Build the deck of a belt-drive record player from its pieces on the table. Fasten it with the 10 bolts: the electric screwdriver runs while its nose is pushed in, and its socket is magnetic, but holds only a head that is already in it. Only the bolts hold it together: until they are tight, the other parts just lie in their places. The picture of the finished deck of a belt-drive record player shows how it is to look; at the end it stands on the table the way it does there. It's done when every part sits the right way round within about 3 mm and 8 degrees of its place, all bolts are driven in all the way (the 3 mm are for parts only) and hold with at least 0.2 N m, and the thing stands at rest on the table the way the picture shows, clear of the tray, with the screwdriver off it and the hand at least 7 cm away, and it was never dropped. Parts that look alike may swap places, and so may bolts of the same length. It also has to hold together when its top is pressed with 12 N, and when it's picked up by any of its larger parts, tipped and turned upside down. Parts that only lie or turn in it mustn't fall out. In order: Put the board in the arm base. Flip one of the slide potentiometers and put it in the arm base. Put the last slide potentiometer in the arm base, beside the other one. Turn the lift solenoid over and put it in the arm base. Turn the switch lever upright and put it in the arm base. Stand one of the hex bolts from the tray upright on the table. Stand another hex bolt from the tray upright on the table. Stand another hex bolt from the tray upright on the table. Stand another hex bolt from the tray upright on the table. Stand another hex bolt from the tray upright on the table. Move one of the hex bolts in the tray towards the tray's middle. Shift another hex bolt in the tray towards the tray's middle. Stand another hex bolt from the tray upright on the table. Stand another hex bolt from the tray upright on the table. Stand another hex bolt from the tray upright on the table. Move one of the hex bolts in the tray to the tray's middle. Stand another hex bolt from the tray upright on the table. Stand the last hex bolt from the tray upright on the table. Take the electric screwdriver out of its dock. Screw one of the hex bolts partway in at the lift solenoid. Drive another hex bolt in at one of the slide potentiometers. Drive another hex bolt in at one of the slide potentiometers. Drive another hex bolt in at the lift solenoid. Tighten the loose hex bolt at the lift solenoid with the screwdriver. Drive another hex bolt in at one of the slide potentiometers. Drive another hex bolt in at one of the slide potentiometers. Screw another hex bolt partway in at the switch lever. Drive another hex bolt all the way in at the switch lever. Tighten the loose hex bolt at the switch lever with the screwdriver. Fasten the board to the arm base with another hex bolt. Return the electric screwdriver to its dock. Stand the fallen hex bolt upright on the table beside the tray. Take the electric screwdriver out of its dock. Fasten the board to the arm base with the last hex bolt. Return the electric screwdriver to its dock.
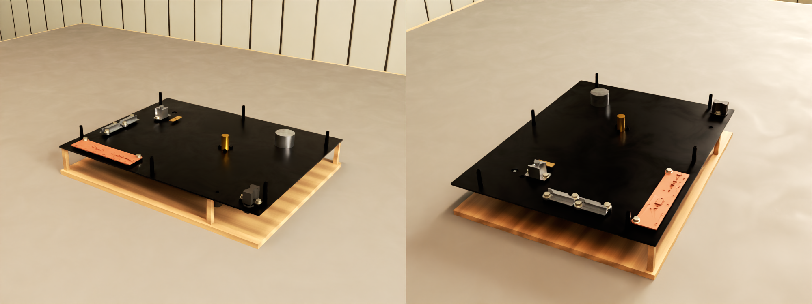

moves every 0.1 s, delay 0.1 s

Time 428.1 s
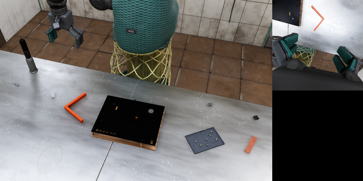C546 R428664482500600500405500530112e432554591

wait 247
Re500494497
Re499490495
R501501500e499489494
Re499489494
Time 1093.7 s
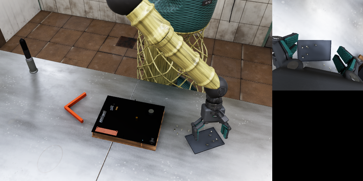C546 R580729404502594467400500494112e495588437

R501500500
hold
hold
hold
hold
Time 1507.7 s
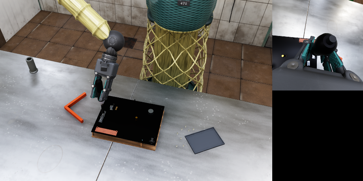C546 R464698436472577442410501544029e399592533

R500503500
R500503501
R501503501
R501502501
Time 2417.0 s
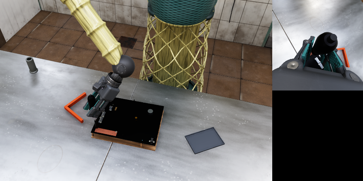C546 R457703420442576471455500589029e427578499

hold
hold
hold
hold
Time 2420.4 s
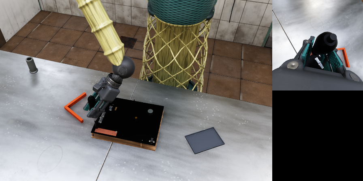C546 R457704420443577471455500589029e443565492

R506499491508500507500
R508500488509500507500
R508500488508500506500
R508500489507499506500
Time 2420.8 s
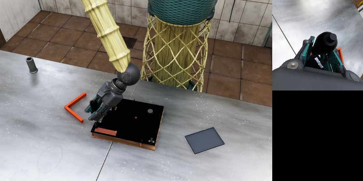C546 R460704416436575482456483588029e450565487

R508500490507499506500
R507500490507499506500
R505499491506499505500
R503496495
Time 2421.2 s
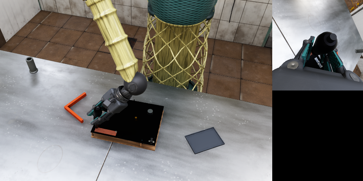C546 R462705412430571491458470585029e459569480

R501493500
hold
hold
hold
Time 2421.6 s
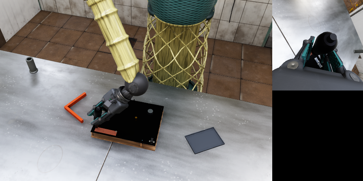C546 R462704412430571491457469585029e461569480

hold
hold
hold
hold
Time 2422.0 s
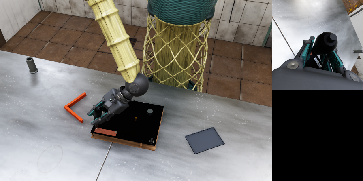C546 R462703411429570491458468585029e461569479

hold
R500501500
R501503500501500500500
R502504498503500502500
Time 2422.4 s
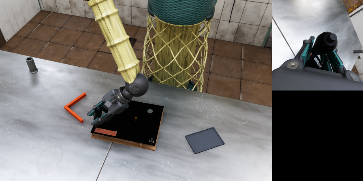C546 R462704411429570491458468585029e461569479

R504503495506500504500
R505503493507500504500
R505503493506500504500
R504499496503500502500
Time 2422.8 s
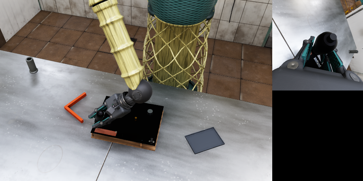C546 R464705409426567498460458581029e466573476

R502496499
R500495500
R500497501500500500500
hold
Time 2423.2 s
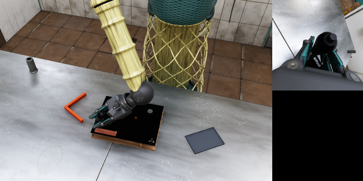C546 R464705408425566498460457581029e468574475

hold
hold
hold
hold
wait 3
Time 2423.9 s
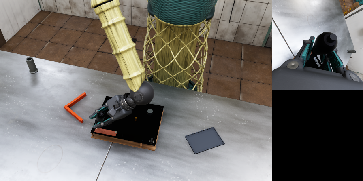C546 R464705408425566499460457581029e468574475

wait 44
R500496501499500500500
R498489504496500498500
R495482508492500495500
R492478511490500494500
R493479511491500494500
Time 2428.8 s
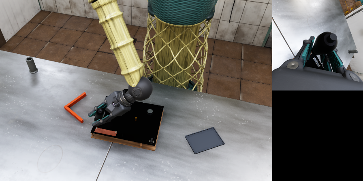C546 R463701410427568494459463583029e464569478

R497488506495500496500
hold
hold
hold
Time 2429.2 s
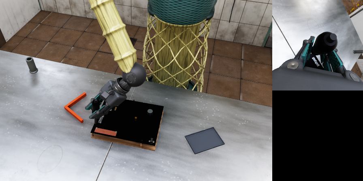C546 R461696413432572488456473586029e457562484

hold
hold
hold
hold
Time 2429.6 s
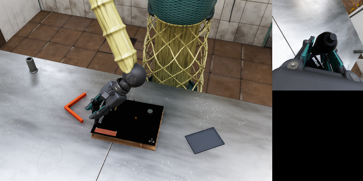C546 R461696413431572488457473586029e458562484

hold
hold
hold
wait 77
R500488501
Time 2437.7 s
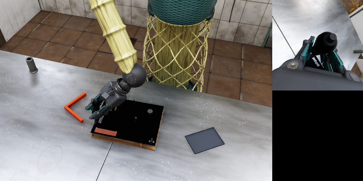C546 R461696413431572488457473586029e458563484

R500473501
R500473501
hold
R500498500
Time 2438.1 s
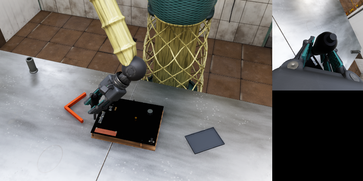C546 R461688413432572488456473586029e457557487

hold
hold
hold
hold
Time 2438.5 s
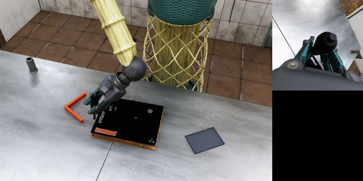C546 R461688413431572488457473586029e457557488

hold
hold
hold
R500498501 B500500497
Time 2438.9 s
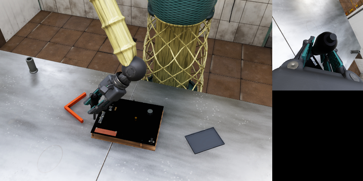C546 R461688413431572488457473586029e457557488

R495499504500501500500 B500500488
R483499511500503500500 B500500474
R469499519500505500500 B500500459
R463499526500506500500 B500500447
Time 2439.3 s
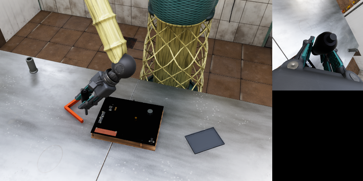C546 R447688422430572494464472589029e451557493

R465499528500506500500 B500500437
R472498526500505500500 B500500430
R480498522500504500500 B500500426
R488498516500503501500 B500500426
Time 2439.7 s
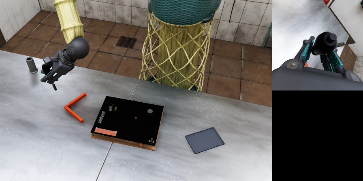C546 R403688461432572513489473596029e426555525

R495499508 B500500429
R503498497500500500500 B500500436
R509498487500498500500 B500500445
R514498478500497500500 B500500457
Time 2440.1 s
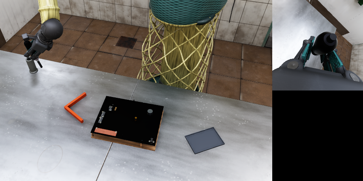C546 R378688500436572527510473596029e412555559

R518499470500496500500 B500500471
R521499462501494501500 B500500486
R523499458501494501500
R521499463500495500500
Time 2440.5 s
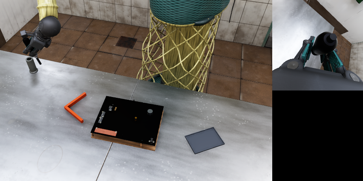C546 R378688500436571527510472596029e413556565

R514498475499496500500
R507499488499497500500
hold
R502499499
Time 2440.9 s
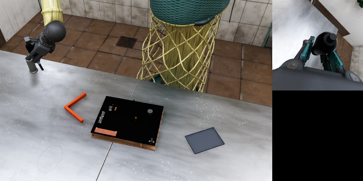C546 R383688491434572524505473596029e417557557

hold
hold
R500499501
R500499500
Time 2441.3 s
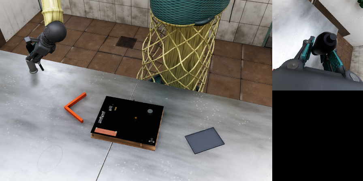C546 R384688490434572524505473596029e417557557

hold
hold
hold
hold
R501499500
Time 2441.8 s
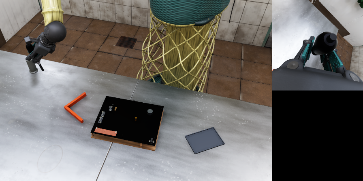C546 R383688490434572524505473596029e417557557

hold
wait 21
R500498501
R497493506499501500500
R492489513497503500500
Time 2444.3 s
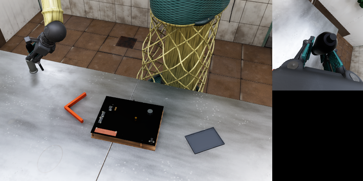C546 R383688491434572524505473596029e417557557

R485489524495505499500
R478491532494507499500
R474493535493508500500
R473495536493508500500
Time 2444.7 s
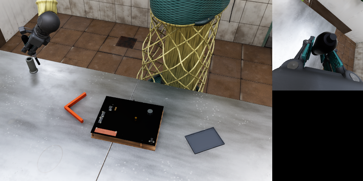C546 R376684502437574523513481597029e413553568

R473496535493508501500
R474499535493508501500
R476502535493508502500
R478504533493507502500
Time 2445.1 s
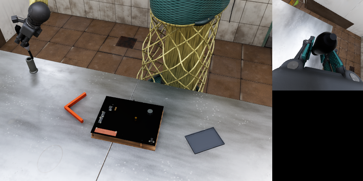C546 R364683517439576522525491597029e407552584

R483504526495506502500
R488504518497505501500
R493506511498503501500
R497506506
